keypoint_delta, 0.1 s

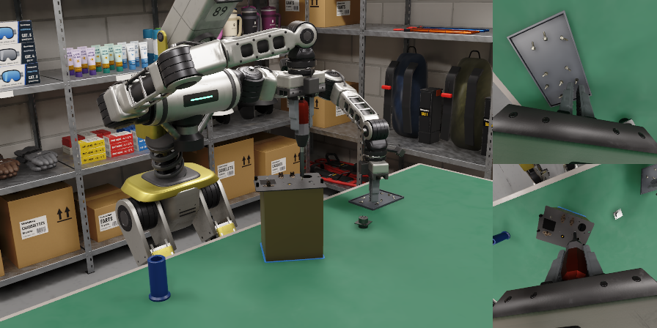R 121 331 1376, 0 100 -1, 81 1 59, 33. L 359 632 1654, 0 100 0, 11 0 -99, 8. Base. Camera 1420, -1 30 95, 100 4 0

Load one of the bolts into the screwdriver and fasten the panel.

R500500502508500506492500494 L500500500500500496499500504 B500500500
